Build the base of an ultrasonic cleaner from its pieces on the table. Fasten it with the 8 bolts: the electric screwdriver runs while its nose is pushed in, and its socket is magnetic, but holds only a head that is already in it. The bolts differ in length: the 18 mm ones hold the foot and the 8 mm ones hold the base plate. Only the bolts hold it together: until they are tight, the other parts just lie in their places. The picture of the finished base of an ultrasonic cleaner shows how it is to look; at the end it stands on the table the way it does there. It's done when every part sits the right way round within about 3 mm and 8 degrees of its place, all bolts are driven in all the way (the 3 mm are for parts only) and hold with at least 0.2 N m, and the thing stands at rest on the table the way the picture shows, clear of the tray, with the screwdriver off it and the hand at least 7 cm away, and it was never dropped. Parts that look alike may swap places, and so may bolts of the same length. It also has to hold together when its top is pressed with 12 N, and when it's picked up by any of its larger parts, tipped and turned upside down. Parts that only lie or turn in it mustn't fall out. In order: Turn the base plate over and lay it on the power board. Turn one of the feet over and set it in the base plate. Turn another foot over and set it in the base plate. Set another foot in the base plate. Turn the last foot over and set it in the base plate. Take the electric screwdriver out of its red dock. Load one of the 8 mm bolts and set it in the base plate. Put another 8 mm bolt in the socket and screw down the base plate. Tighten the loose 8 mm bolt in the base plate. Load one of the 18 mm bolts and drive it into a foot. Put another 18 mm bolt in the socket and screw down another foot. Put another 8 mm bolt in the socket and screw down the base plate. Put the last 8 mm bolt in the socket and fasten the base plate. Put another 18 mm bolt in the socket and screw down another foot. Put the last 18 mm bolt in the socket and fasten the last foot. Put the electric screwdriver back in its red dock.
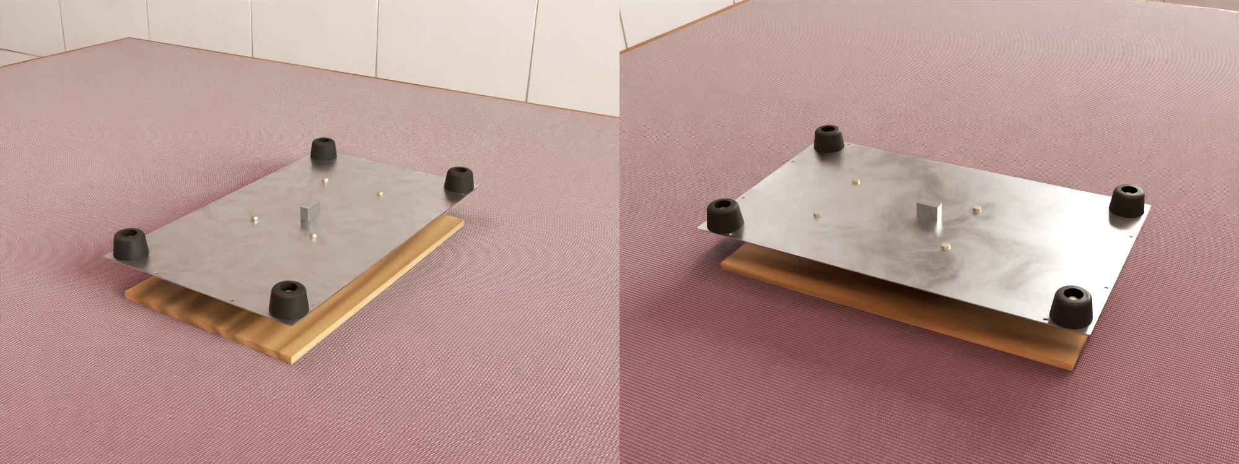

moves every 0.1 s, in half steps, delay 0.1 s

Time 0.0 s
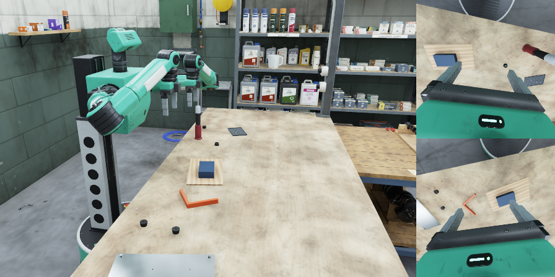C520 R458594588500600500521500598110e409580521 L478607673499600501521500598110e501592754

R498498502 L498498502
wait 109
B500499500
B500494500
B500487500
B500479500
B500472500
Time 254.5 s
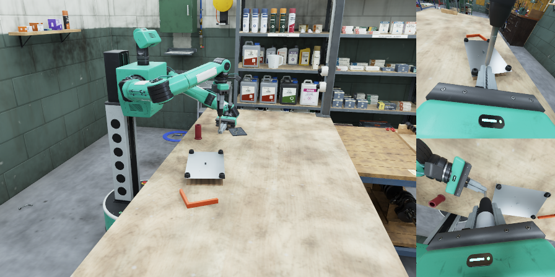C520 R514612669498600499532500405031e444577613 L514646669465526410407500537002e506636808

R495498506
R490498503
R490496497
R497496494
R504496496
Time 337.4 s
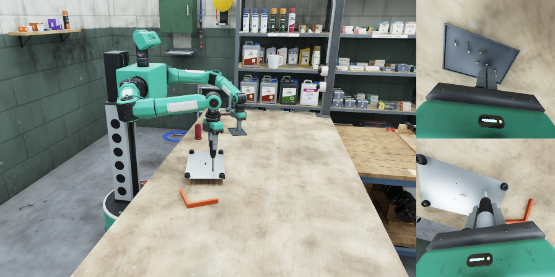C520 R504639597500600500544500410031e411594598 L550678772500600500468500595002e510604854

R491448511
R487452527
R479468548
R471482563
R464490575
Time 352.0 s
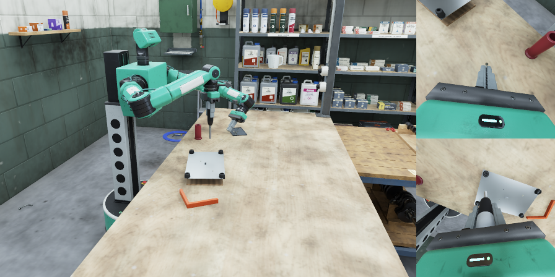C520 R502616649500600500544500410031e425590602 L528659714444568453443509581002e513617823

R520476542e536466518 L465478416481488528500
R520472542 L466474418479490528500
R519474544 L468472418479490530500
R520478542e538474524 L468474418481488530500
R524476543e533462526 L470472418481488528500
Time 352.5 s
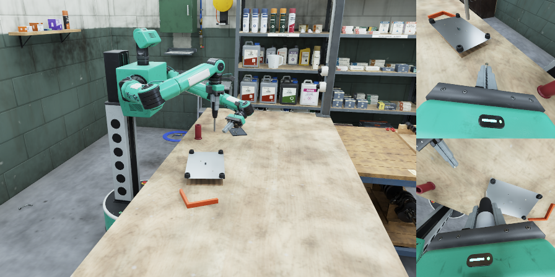C520 R508611660500600500544500410031e435582607 L520652690434542437433506574002e510627808

R522474543 L470474420481490528500
R516482536 L473472429481490526500
R511494527 L476480439486490523500
R506506517 L484484458490494515500
R503510510 L490490479493496509500
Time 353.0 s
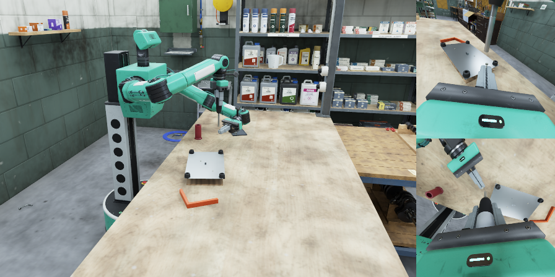C520 R513608669500600500544500410031e442576613 L514647671433516427426500567002e504636793

R502510504 L495494493
R500504504
hold
R498496502
hold
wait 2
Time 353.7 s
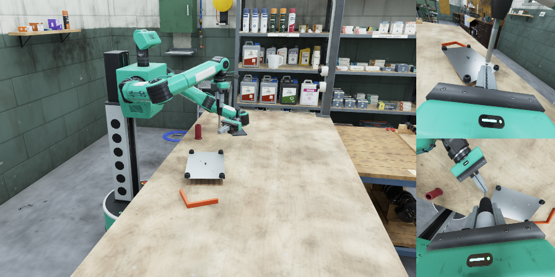C520 R513610669500600500544500410031e443577613 L513646669434512426425500566002e502637791

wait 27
R498498502
R498502502
R498506502
R498506502
R496502500
R494502497
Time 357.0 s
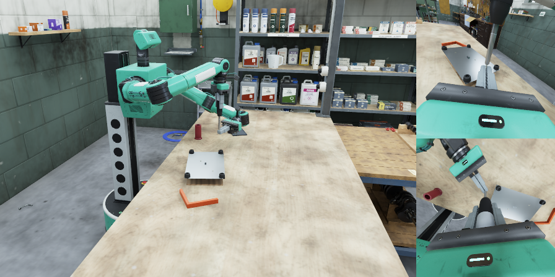C520 R513612669500600500544500410031e443578613 L513646669434512426425500566002e502637791

R496500498
R504500500
R508498505
R501498510
R493496509
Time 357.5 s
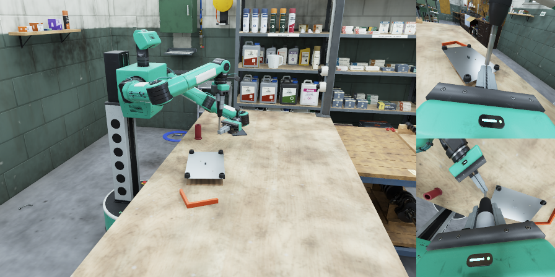C520 R514612669498600500544501410031e443578613 L513646669434513426425500566002e503637791

R490496503
R492496499
R500496498
R506496501
R505496507
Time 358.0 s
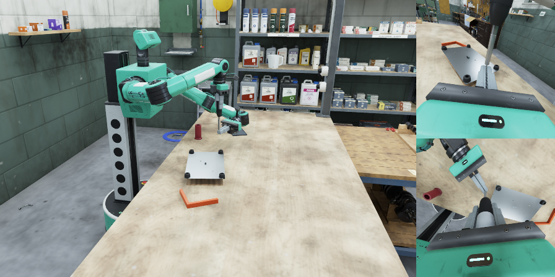C520 R513612669500600500544500410031e442578612 L513646668434512426425500566002e503637791

R501498508
R495498506
R494498501
R496498498
hold
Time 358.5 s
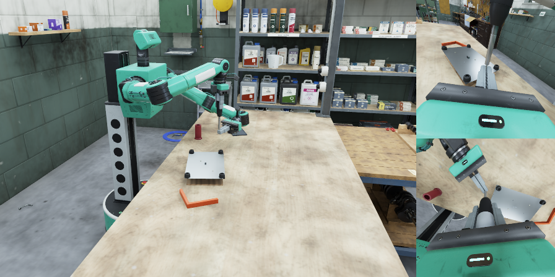C520 R513612669500600500544500410031e443578612 L513646669434513426425500566002e503637791

R500496502
R500496504
R500496504
hold
hold
hold
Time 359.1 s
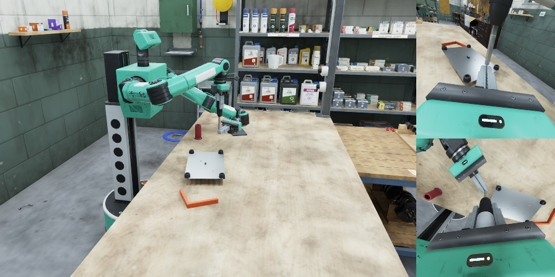C520 R513612669499600500544500410031e443578613 L513646669434512426425500566002e503637791

hold
hold
hold
hold
hold
hold
hold
hold
hold
hold
hold
hold
hold
hold
hold
hold
R498494504
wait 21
R498494502
hold
hold
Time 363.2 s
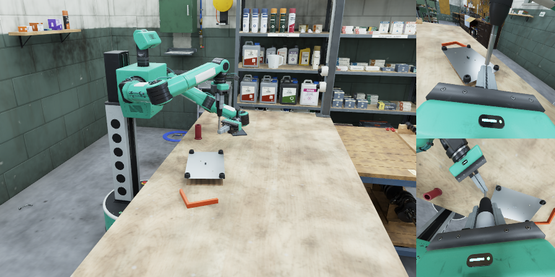C520 R513612669500600500544500410031e443578612 L513646669434512426425500566002e502637791

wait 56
L498498502500500500515
L498498502500500500508
hold
hold
L500498504
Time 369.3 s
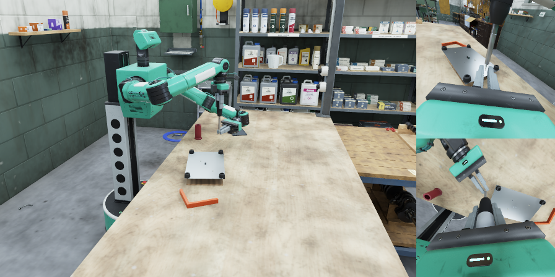C520 R513612669500600500544500410031e443578612 L513646668434512426425500566009e502638791

L503500508
L506502515500500498500
R498494500 L511502527504498498500
R498496496 L516504540508494499500e512490537
R499502488 L521508548514490497500
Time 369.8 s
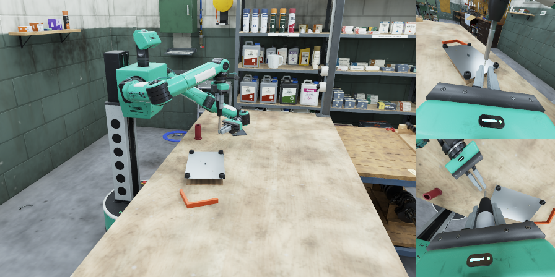C520 R513612668500600500544500410031e443578612 L515647672435514425424499566009e503638793

R499512476 L522512557523486496500
R500528458 L518518560527484495500
R502538446 L514518562529482495505
R502542444 L513518564531482495500
R501540454 L517516566531482495500
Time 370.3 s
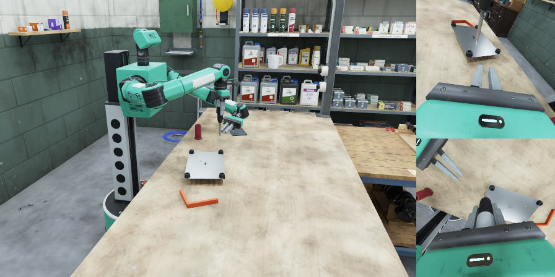C520 R514619658500600500544500410031e438581609 L520652687447534422416488552014e508633812

R502538466 L517514568531482495500
R500536480 L517514570531480495500
R501526492 L517516570531482495500
R500518500 L514516572531482495500
R500510502 L515516570531482495500
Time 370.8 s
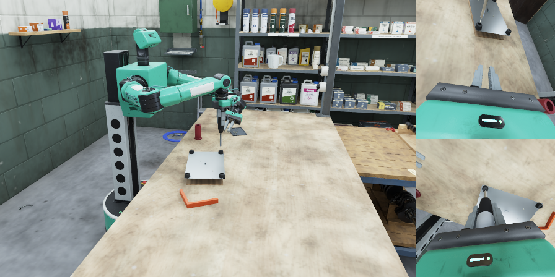C520 R515629651500600500544500410031e434586606 L525657705462557427407479532014e512620831

R500506504 L517516570531482495500e506440541
L517516570531482495500
L519514570531482493500
L518516572531482493500
L518516572531480495500
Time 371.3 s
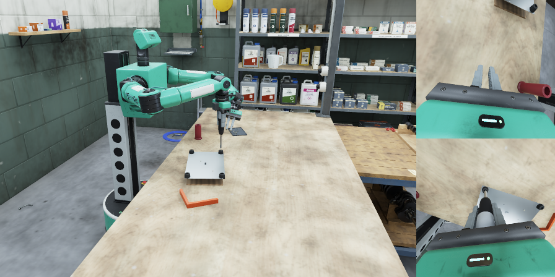C520 R515631651500600500544500410031e434587606 L530661724478578441403478508014e513605843

R498496502 L517514570531480495500
L517510570531482495500
L514510572531482495500
L516512572531480495500
L515510570531482495500
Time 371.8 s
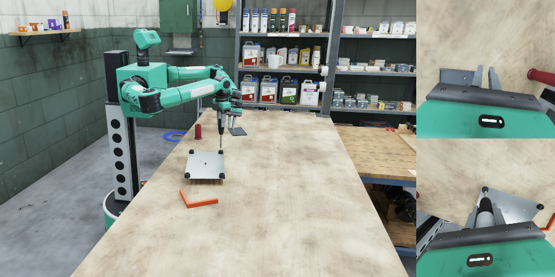C520 R515631651500600500544500410031e434587606 L535665743490592463403483485014e512593849

L515508570531482495500e498462500
Re504494502 L517508570531482495500
L517512568531482495500
L515516564529482495500
L510520555523486496500
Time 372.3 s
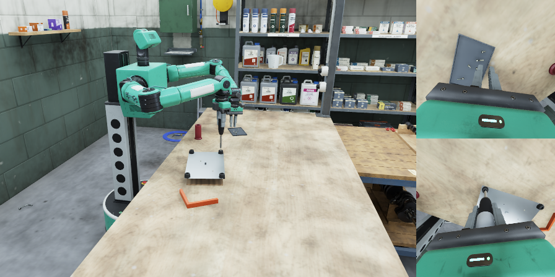C520 R515631651500600500544500410031e434587606 L540669761498599489406494465014e511584851

L504524539516490498500
L501526524510494497500
L499522512
L499514506
L498506502
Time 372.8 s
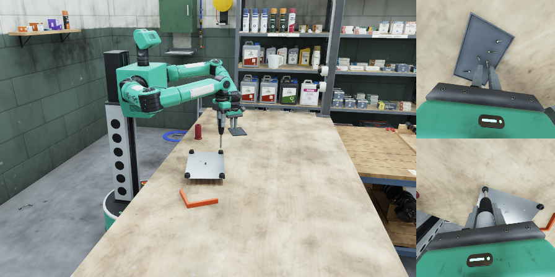C520 R515631651500600500544500410031e434587606 L541675769500600500409500458014e511584850

hold
hold
hold
hold
hold
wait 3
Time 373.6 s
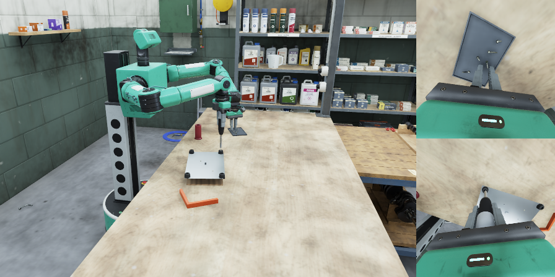C520 R515631651500600500544500410031e434587606 L541676769500600500409500459014e511585850

hold
hold
hold
hold
hold
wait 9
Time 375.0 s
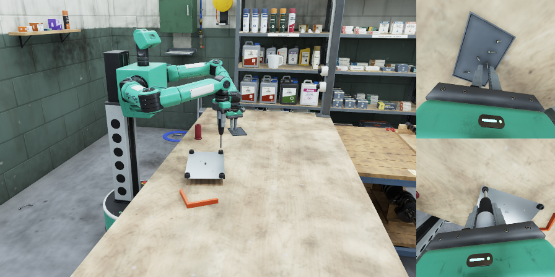C520 R515631651500600500544500410031e434587606 L541676769500600500409500459014e511585850

hold
hold
hold
hold
hold
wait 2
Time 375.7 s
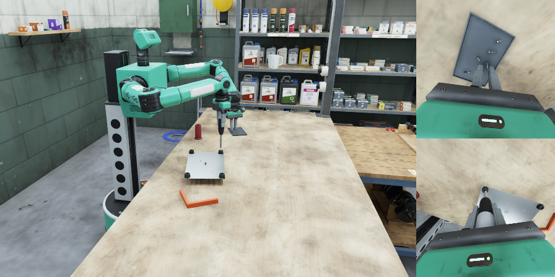C520 R515631651500600500544500410031e434587606 L541676769500600500409500459014e511585850

hold
hold
hold
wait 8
R498498504
R498500504
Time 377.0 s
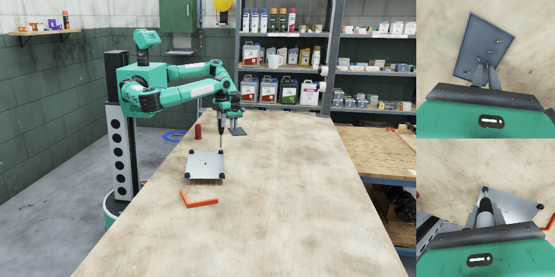C520 R515631651500600500544500410031e434587606 L541676769500600500409500459014e511585850

R498500504
R498500502
R498500502
R500500502
hold
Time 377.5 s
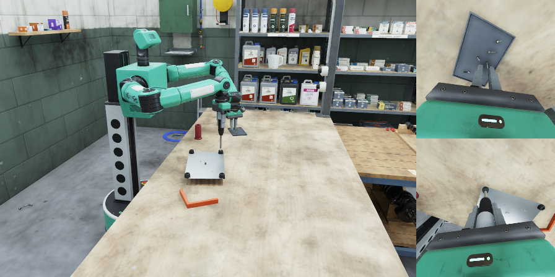C520 R515632651500600500544500410031e434587606 L541676769500600500409500459014e511585850

hold
hold
hold
hold
hold
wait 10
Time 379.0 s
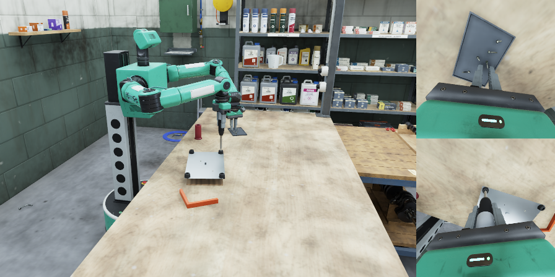C520 R515632651500600500544500410031e434587606 L541676769500600500409500459014e511585850

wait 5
R498500502
R500502502
R500504502
R498504502
R498504504
R497502506
